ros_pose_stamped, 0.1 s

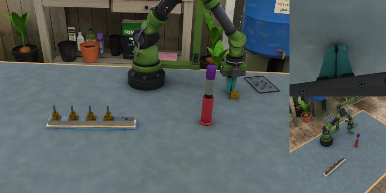R 59 365 13, 0 0 -100, -18 98 0, 6. Camera 1293 145 668, -86 -10 -50, -11 99 -1
pose: {position: {x: 0.0594, y: 0.3649, z: 0.0133}, orientation: {x: -0.088, y: 0.996, z: -0.001, w: 0.000}}
gripper: {position: 0.0060}

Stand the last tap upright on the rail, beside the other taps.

pose: {position: {x: 0.0595, y: 0.3649, z: 0.0153}, orientation: {x: -0.088, y: 0.996, z: -0.001, w: -0.004}}
gripper: {position: 0.0075}
